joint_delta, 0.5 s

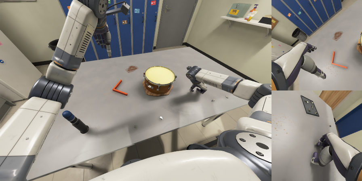R joints 60 75 -77 84 52 -92 121, 447 -626 5, -1 0 -100, -31 -95 0, 14, tips 17 26 107, 17 67 108, 6 43 74, -10 40 66, -21 39 59. L joints 82 -4 -39 77 27 -114 44, 620 -28 347, 0 0 -100, -100 0 0, 96, tips 15 12 123, 21 -106 124, 4 -106 125, -13 -107 122, -28 -104 102. Torso joints 605. Base. Head -17 48. Camera 125 -24 555, 64 -20 -74, -30 -95 0

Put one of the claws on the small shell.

R509491507474496500478501t500500500i500500500m500500500r500500499l500500500 L500500500499500500500500 B500500500
